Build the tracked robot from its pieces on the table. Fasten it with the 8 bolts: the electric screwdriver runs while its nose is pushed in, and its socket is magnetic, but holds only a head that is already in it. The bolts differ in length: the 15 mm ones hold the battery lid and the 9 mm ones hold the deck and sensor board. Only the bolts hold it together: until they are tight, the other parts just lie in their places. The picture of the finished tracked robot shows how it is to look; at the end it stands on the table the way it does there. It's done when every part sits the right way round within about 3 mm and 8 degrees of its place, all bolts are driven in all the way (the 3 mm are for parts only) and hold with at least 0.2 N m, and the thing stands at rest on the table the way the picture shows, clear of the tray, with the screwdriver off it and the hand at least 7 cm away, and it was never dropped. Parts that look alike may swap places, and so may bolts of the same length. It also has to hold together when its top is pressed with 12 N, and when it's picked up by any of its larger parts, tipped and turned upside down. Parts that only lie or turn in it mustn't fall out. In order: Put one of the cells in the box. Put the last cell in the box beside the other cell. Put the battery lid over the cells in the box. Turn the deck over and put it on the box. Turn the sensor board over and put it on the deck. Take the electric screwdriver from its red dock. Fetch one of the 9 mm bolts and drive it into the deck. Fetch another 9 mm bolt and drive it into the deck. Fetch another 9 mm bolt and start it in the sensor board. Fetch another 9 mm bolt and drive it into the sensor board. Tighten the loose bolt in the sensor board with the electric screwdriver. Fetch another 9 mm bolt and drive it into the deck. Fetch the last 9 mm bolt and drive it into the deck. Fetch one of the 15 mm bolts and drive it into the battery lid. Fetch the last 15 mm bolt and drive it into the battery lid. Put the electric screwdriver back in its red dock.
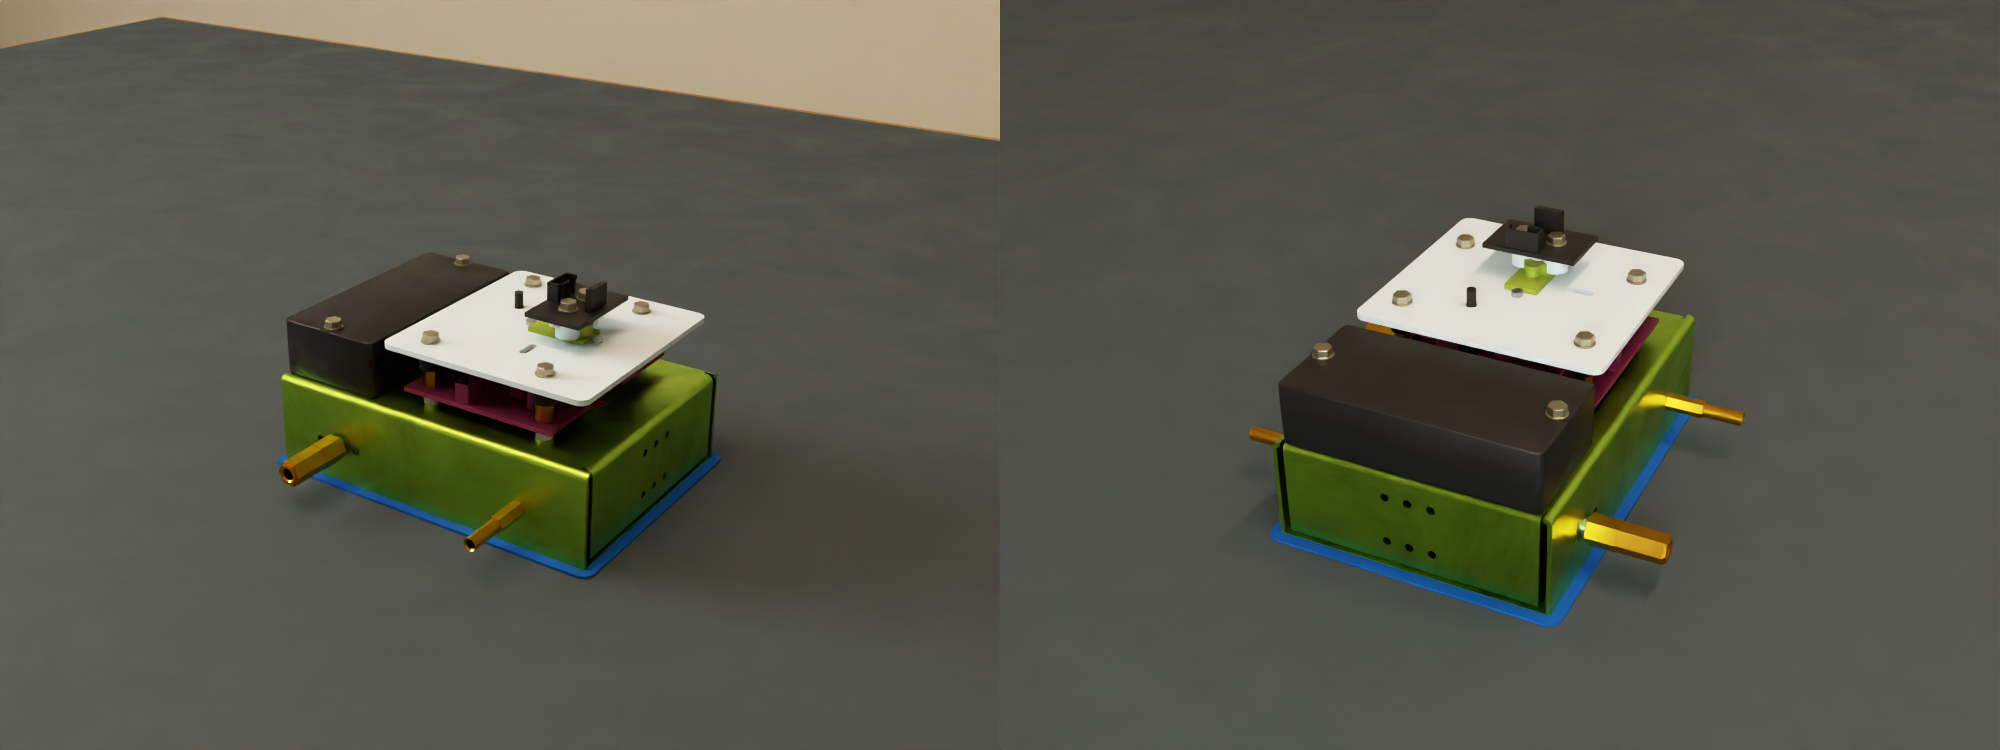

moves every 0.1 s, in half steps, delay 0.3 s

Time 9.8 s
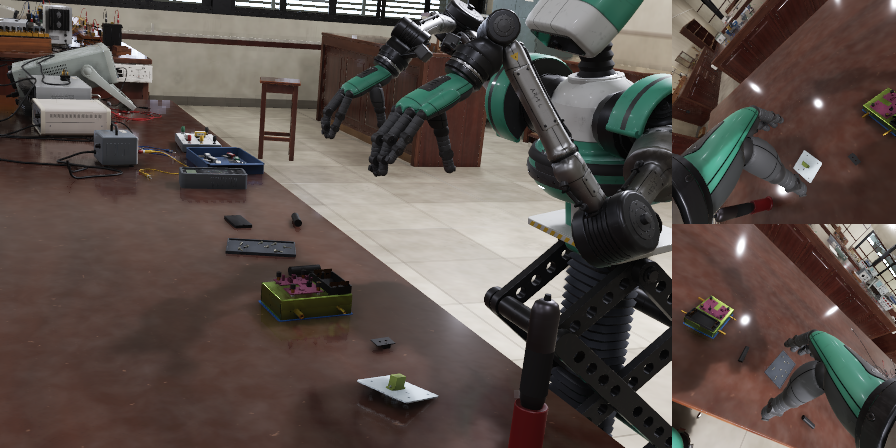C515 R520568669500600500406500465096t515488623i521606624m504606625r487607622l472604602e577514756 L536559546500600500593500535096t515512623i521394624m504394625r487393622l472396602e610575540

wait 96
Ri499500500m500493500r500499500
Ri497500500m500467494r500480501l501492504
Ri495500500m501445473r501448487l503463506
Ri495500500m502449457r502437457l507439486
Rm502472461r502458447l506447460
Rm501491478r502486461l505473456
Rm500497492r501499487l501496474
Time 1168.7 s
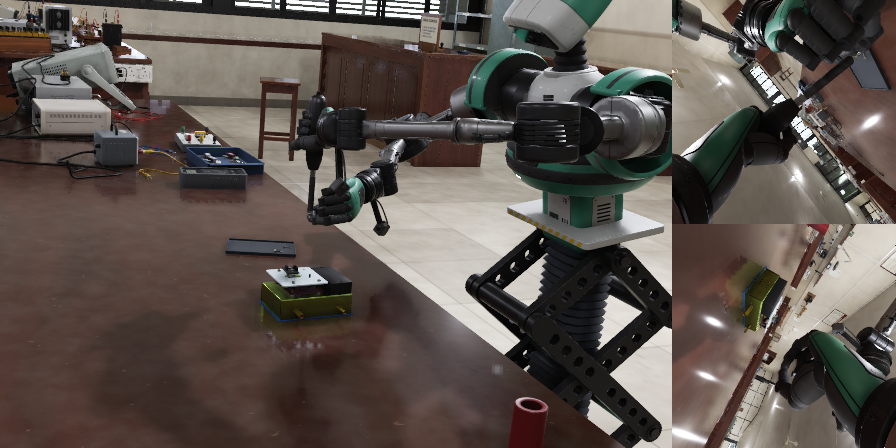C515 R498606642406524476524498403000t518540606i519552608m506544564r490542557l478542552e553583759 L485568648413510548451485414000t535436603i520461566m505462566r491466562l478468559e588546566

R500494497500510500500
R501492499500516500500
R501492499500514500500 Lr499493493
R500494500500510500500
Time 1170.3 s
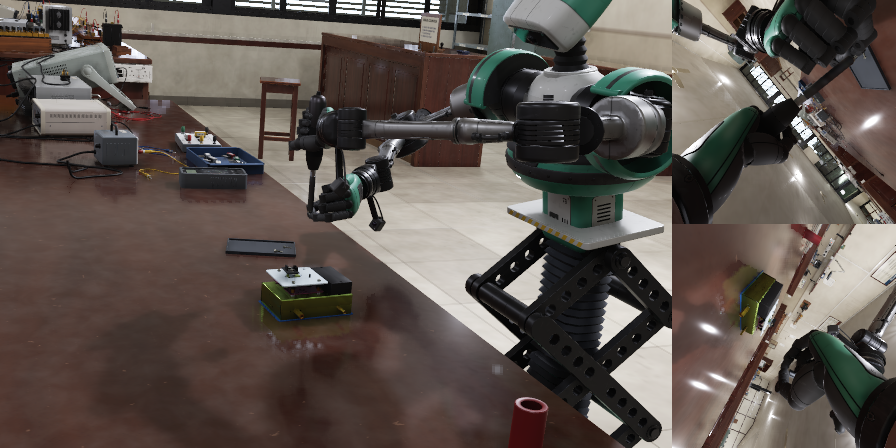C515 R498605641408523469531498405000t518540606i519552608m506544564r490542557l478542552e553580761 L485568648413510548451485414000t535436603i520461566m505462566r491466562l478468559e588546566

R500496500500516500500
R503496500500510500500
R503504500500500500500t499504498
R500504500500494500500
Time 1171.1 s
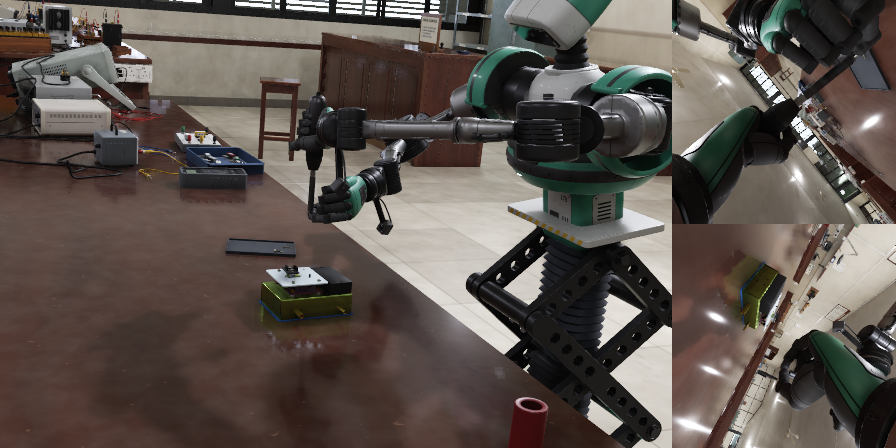C515 R498605642405524480520498402000t517540606i519552608m506544564r490542557l478542552e553583757 L485568648413510548451485414000t535436603i520461566m505462566r491466562l478468559e588545566

R500506500
R500504500
R500502500
hold
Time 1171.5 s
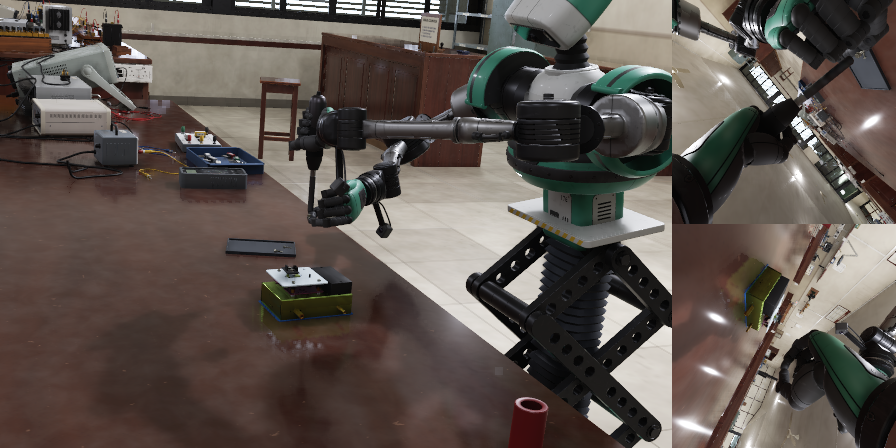C515 R498607641405524480520498402000t517540606i519552608m506544564r490542557l478542552e553584757 L485568648413510548451485414000t535436603i520461566m506462566r491466562l478468559e588545566

hold
hold
Rt501503498
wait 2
Rt500504498
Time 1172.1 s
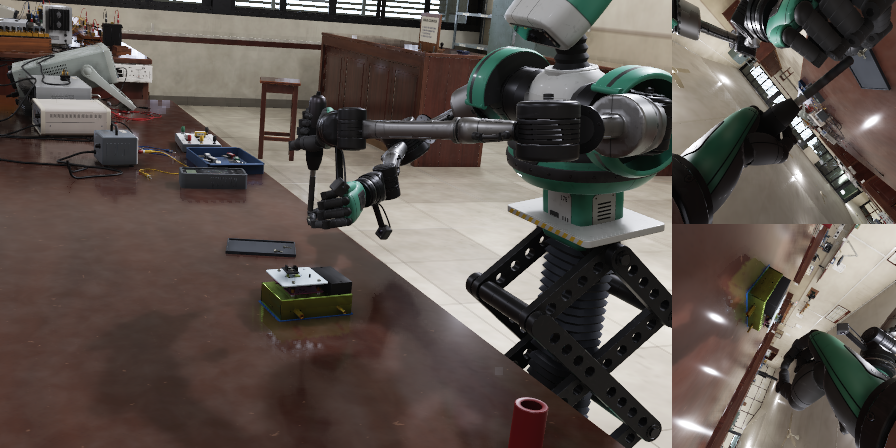C515 R498608641405524480521498402000t517540606i519552608m506544564r490542557l478542552e553584757 L485568648413510548451485414000t535436603i520461566m506462566r491466562l478468559e588545566

hold
hold
hold
hold
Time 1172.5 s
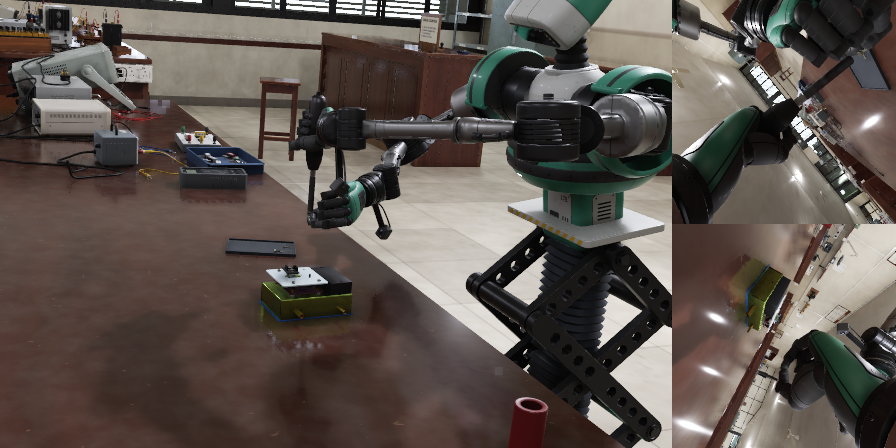C515 R498608641405524480521498402000t517540606i519552608m506544564r490542557l478542552e553584757 L485568648413510548451485414000t535436603i520461566m506462566r491466562l478468559e588545566

hold
hold
Lr498493493
hold
hold
hold
Lr499492493
hold
hold
hold
Lr500492493
hold
Rt501504498
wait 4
Lm499493493
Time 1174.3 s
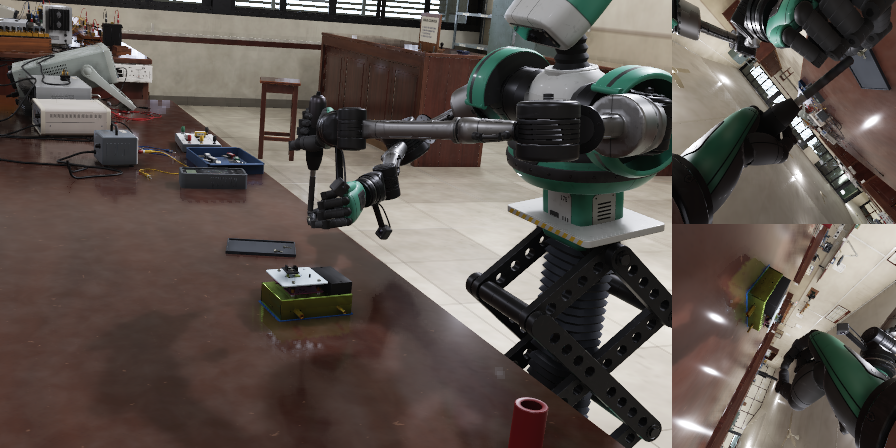C515 R498608641405524480521498402000t518540606i519552608m506544564r490542557l478542552e553584757 L485568648413510548451485414000t535436603i520461566m506462566r491466562l478468559e588545566

hold
hold
Lr499493493
hold
hold
hold
Lm500492494
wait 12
Lr498492493
hold
hold
hold
hold
Lr499492493
hold
hold
Lr500492493
Lm500492493
hold
hold
hold
hold
hold
Lm500492494
hold
hold
Lr499493493
hold
hold
hold
hold
hold
hold
hold
hold
hold
hold
Lr498493493
hold
hold
hold
Lr499492493
hold
hold
hold
Lr500492493
hold
hold
hold
Ll500490490
hold
hold
R503496500500498500500 Lm499493493
R503494500 Ll500491489
R503492500499498501500 Lr499493493
R503492500
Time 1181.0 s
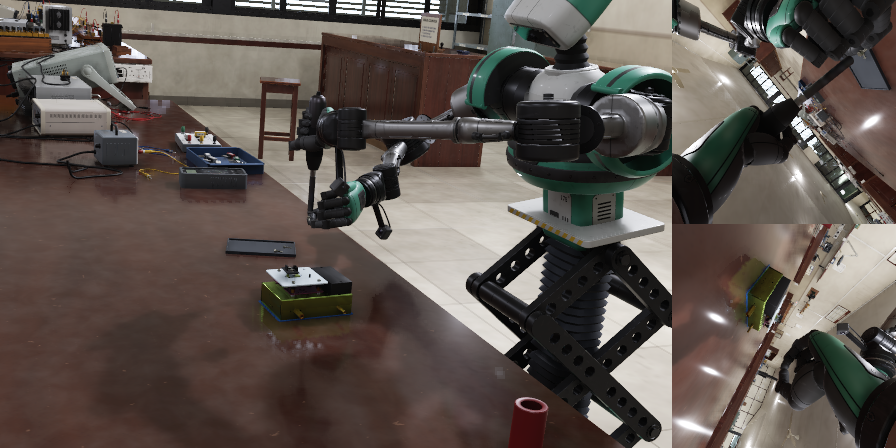C515 R498608641405524480521498402000t518540606i519552608m506544564r490542557l478542552e553584757 L485568648413510548451485414000t535436603i520461566m506462566r491466562l478467559e588545566

R501492501500498500500
R500492500500502500500
R500494500500510500500
R501494499500516500500 Ll499491489
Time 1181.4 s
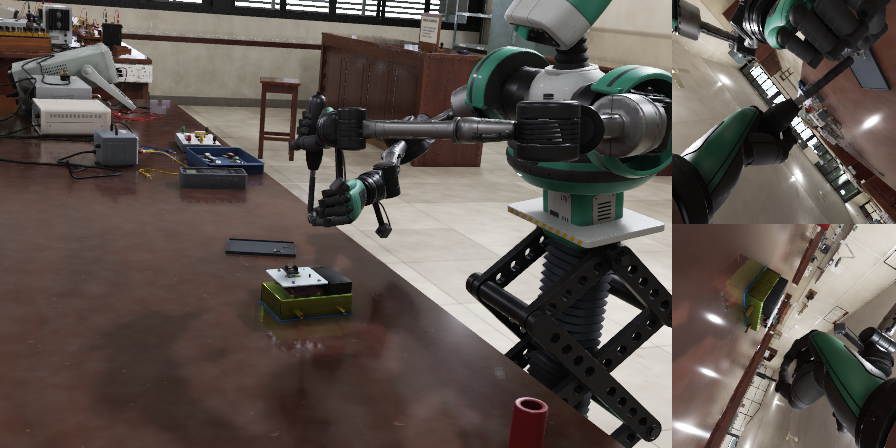C515 R498607641405523478522498402000t518540606i519552608m506544564r490542557l478542552e553584758 L485568648413510548451485414000t535436603i520461566m505462566r491466562l478467559e588545566

R500494500500514500500
Lm500492494
R501496501500498500500
R501496501500492500500
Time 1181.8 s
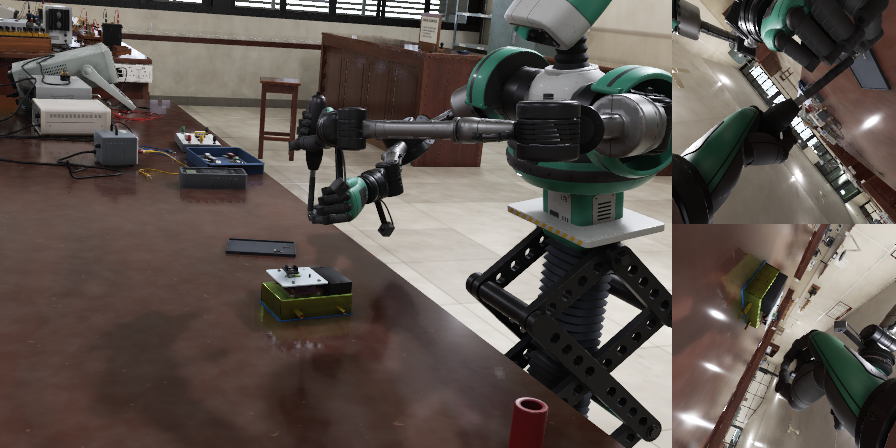C515 R498605642404524484516498401000t518540606i519552608m506544564r490542557l478542552e553585756 L485568648413510548451485414000t535436603i520461566m505462566r491466562l478467559e588545566

R501498501500486500500
R501500501500482500500
R501500501500480500500
R500498503500482500500
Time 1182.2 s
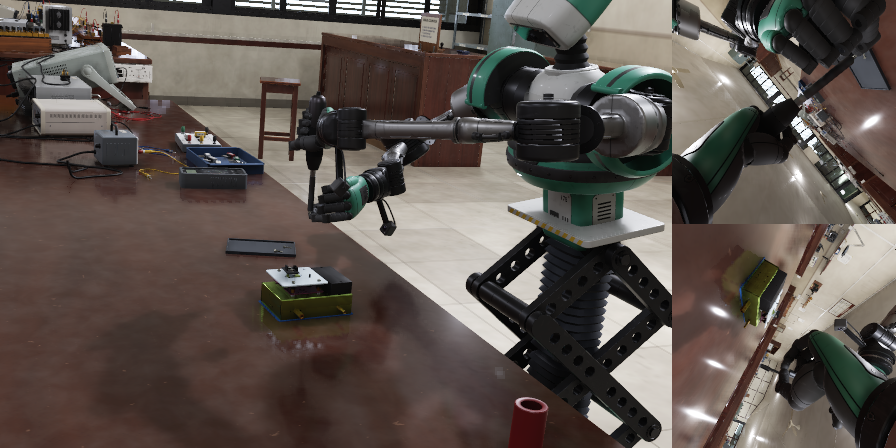C515 R498605642404524483517498401000t518540606i519552608m506544564r490542557l478542552e553584757 L485568648413510548451485414000t535436603i520461566m505462566r491466562l478467559e588545566

R500498503500484500500
hold
R501498499500502500500
R501498499500510500500 Lm500493493
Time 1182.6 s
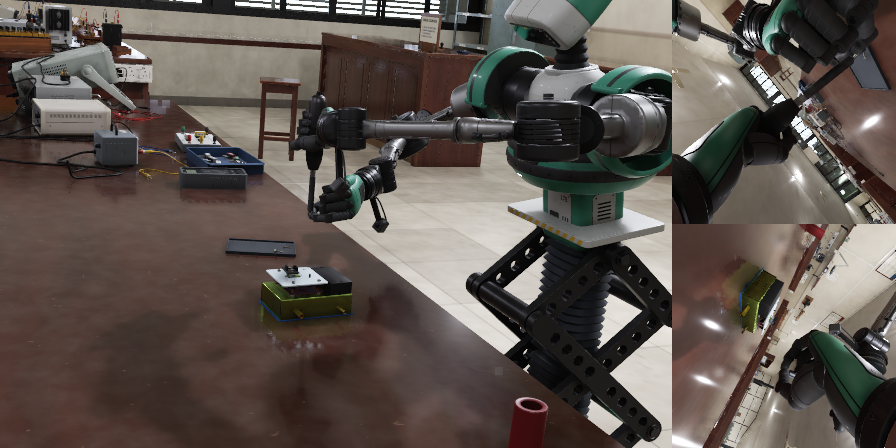C515 R498605641407524472529498404000t518540606i519552608m506544564r490542557l478542552e553581760 L485568648413510548451485414000t535436603i520461566m505462566r491466562l478467559e588545566

R501498499500516500500 Lr499493492
R503498500500518500500
R503496500500514500500
R503498500
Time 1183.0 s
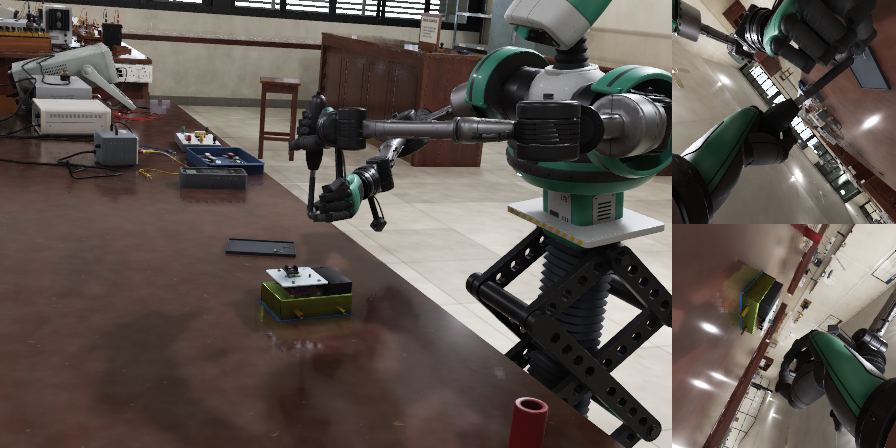C515 R498605642407524473528498404000t518540606i519552608m506544564r490542557l478542552e553581759 L485568648413510548451485414000t535436603i520461566m505462566r491466562l478468559e588545566

R503500500500498500500
R503506500500496500500
R500508500 Ll500491488
R500510500
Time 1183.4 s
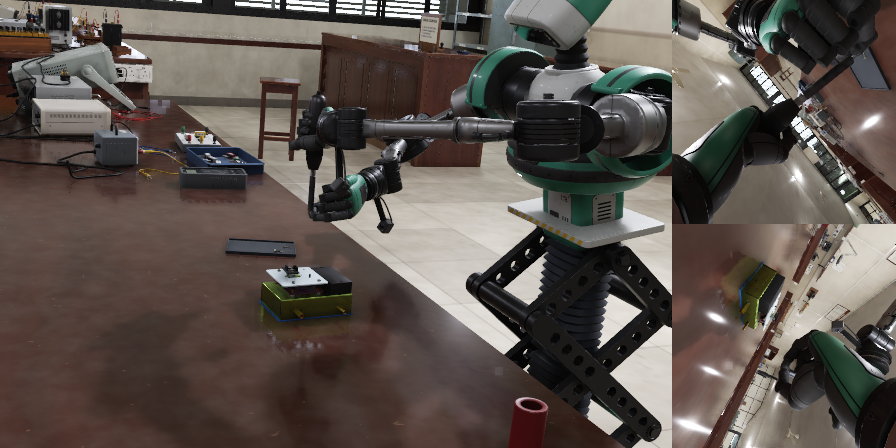C515 R498605642405524480520498402000t518540606i519552608m506544564r490542557l478542552e553583758 L485568648413510548451485414000t535436603i520461566m505462566r490466561l478468559e588545566

R500510500 Lr499492493
R501508501 Lm500492494
R503506500
R501504499
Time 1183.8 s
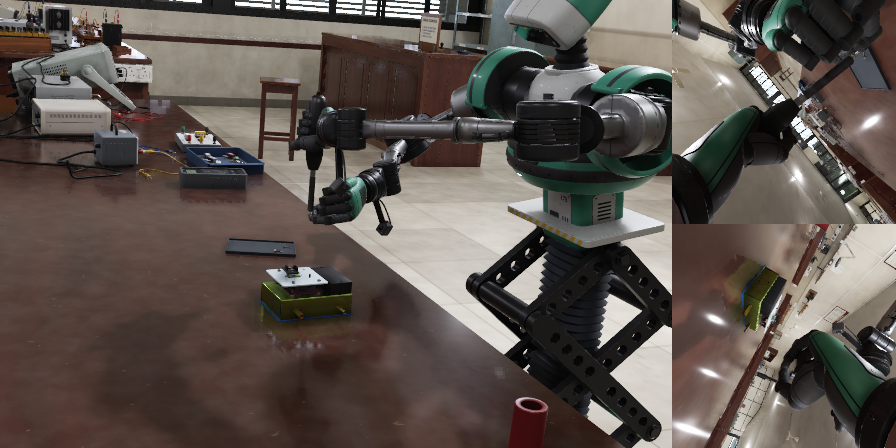C515 R498606642405524478522498402000t518540606i519552608m506544564r490542557l478542552e554584758 L485568648413510548451485414000t535436603i520461566m505462566r491466561l478468558e588545566

R501502499
hold
Ll500491489
hold
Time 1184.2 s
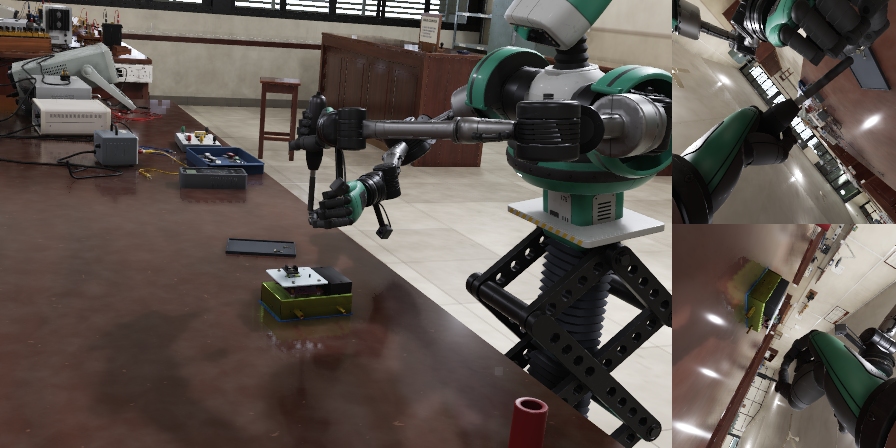C515 R498608642405524478522498402000t518540606i519552608m506544564r490542557l478542552e554585758 L485568648413510548451485414000t535436603i520461566m506462566r491466561l478468558e588545566

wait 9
Lr499492494
hold
hold
hold
Ll500490490
hold
hold
hold
hold
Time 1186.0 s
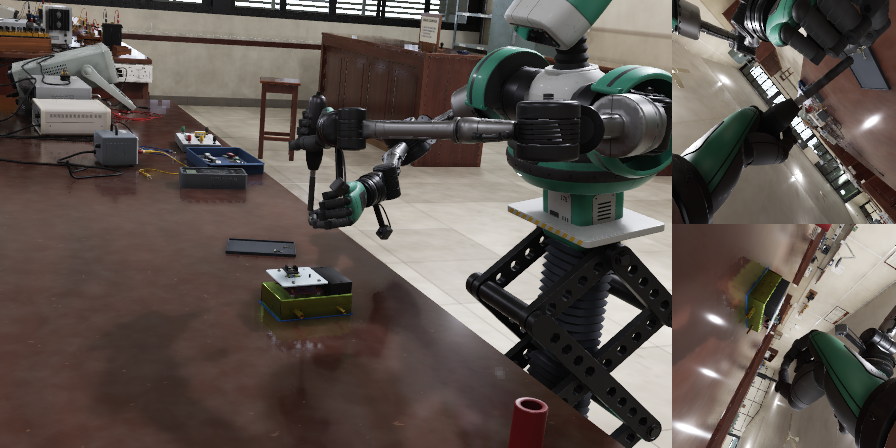C515 R498608642405524478522498402000t518540606i519552608m506544564r490542557l478542552e554585758 L485568648413510548451485414000t535436603i520461566m506462566r490466562l478468559e588545566

Lr499493493l499491489
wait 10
Lm499492494
hold
Lr499493492
hold
hold
hold
hold
Ll500491488
Lm500492494r500492493
Rt500503498
hold
hold
hold
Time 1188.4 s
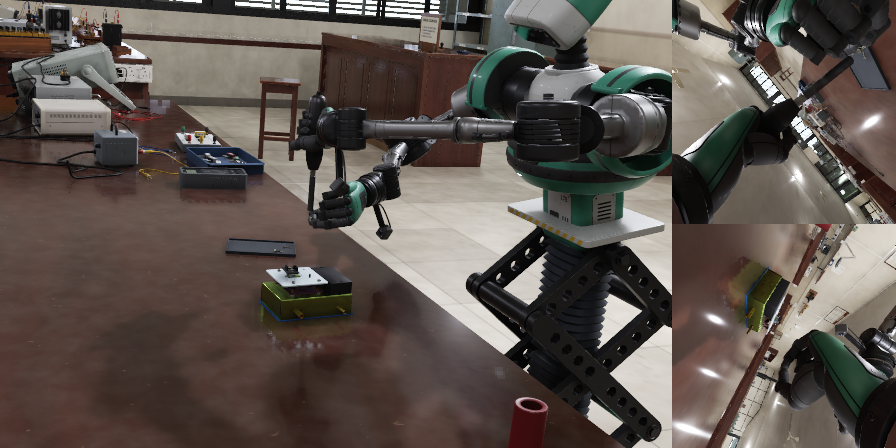C515 R498608642405524478522498402000t518540606i519552608m506544564r490542557l478542552e554585758 L485568648413510548451485414000t535436603i520461566m505462566r491466562l478468559e588545566

hold
Lm500492493
hold
Ll500491489
Lr499492493
hold
hold
hold
hold
Lr498492493
hold
hold
hold
hold
Lm500492494
Lr499492493
hold
hold
hold
hold
hold
Lr500492493
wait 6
Lr499492493
hold
hold
hold
Rt499503499
Ll499491490
hold
Lr498492493
hold
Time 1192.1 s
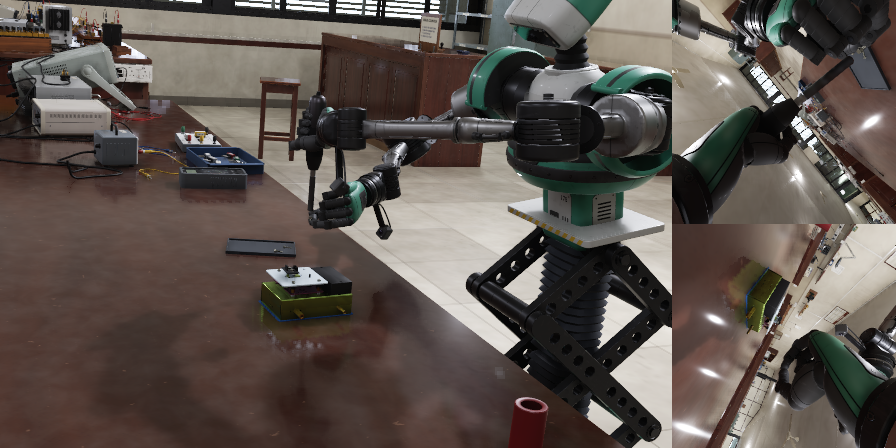C515 R498608642405524478522498402000t518539606i519552608m506544564r490542557l478542552e554585758 L485568648413510548451485414000t535436603i520461566m506462566r491466562l478468559e588545566

hold
Ll500491489
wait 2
Rt501503498 Lr499492493
hold
Lm499493493
hold
Lr500492493
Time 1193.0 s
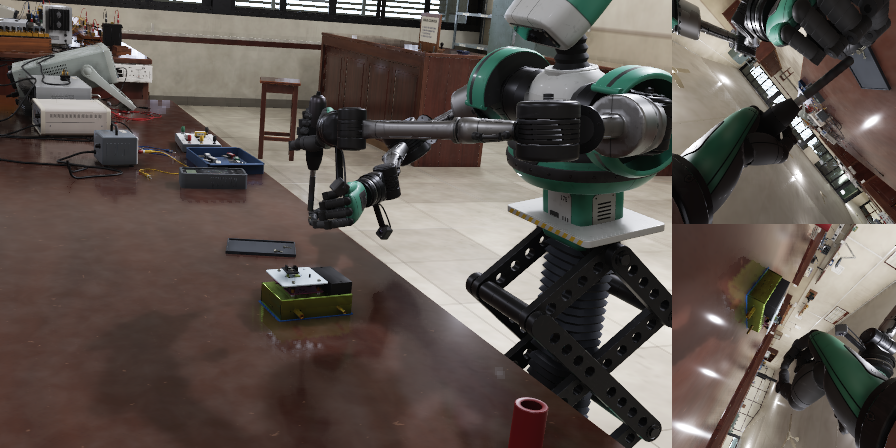C515 R498608642405524478522498402000t517539606i519552608m506544564r490542557l478542552e554585758 L485568648413510548451485414000t535436603i520461566m506462566r490466562l478468559e588545566

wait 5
Lm500492494
hold
hold
Lr499493493
hold
R500496500
R500492500
R499490501
R500492500
R500492500
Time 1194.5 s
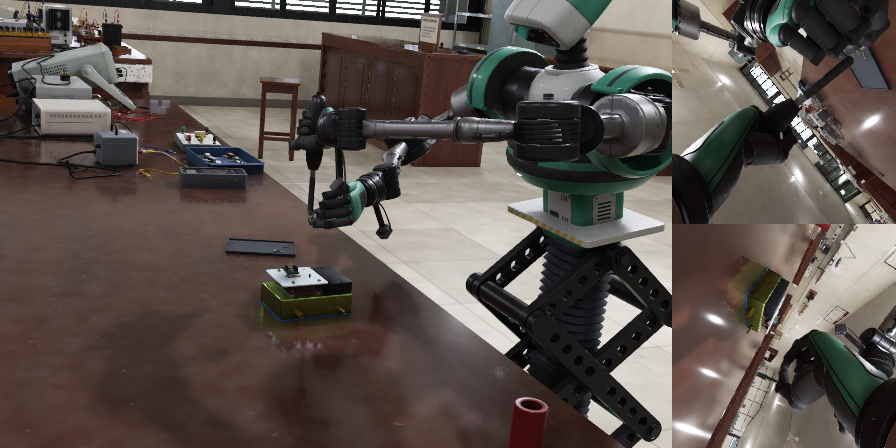C515 R498608642405524478522498402000t518539606i519552608m506544564r490542557l478542552e554585758 L485568648413510548451485414000t535436603i520461566m505462566r491466562l478468559e588545566

R501492499500502500500
R500492500501510501500 Lr499493493
R501494499501514501500
R501494499500514500500 Ll500491488
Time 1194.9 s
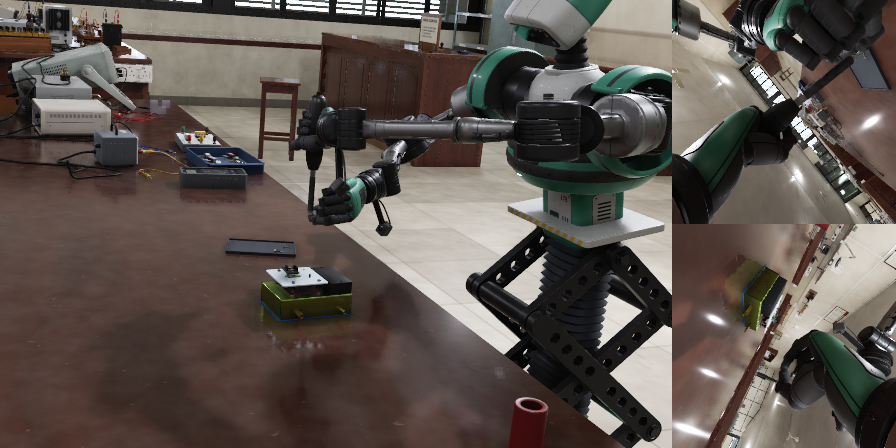C515 R498606642405524478522498402000t518539606i519552608m506544564r490542557l478542552e554584758 L485568648413510548451485414000t535436603i520461566m505462566r491466562l478468559e588545566

hold
R501496501500500500500
R501498501500492500500
R500498500499486501500
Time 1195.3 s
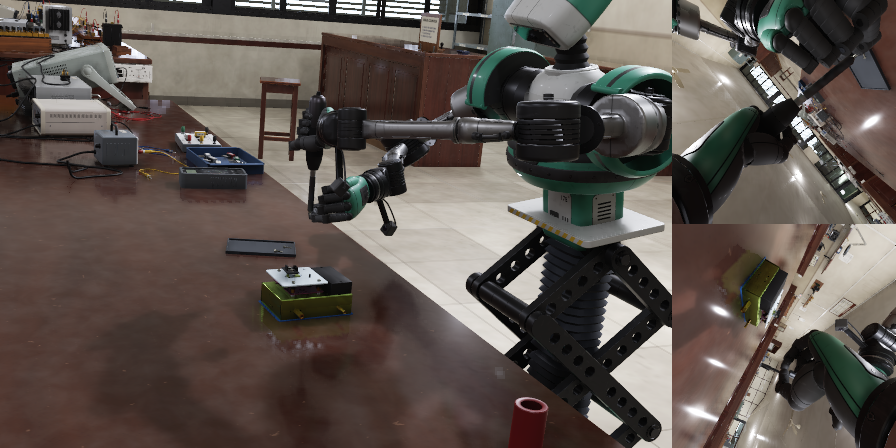C515 R498605642404524487513499401000t518539606i519552608m506544564r490542557l478542552e553586755 L485568648413510548451485414000t535436603i520461566m505462566r491466562l478468559e588545566

R500498500499482501500
R500498503500480500500
R500500503500482500500
R500498503500484500500 Lm500492493
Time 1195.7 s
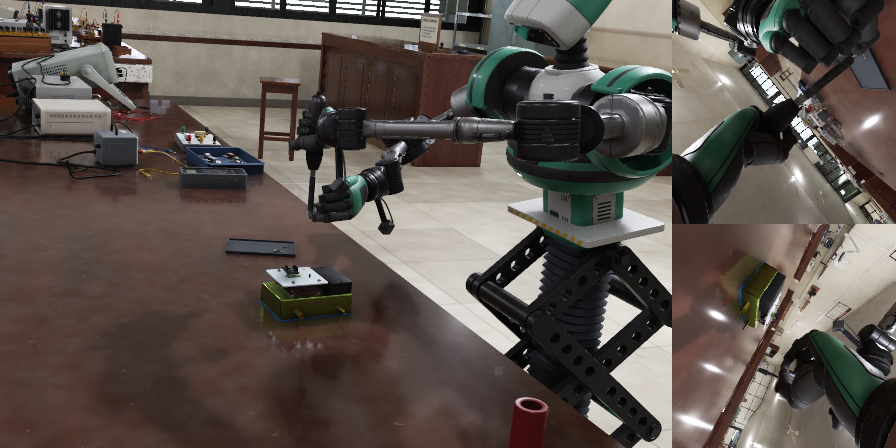C515 R498605641405523480520498402000t518539606i519552608m506544564r490542557l478542552e553584757 L485568648413510548451485414000t535436603i520461566m505462566r491466562l478468559e588545566

R501498501500490500500
R500498500500500500500
R501498499500510500500
R501496499500516500500 Ll500491489
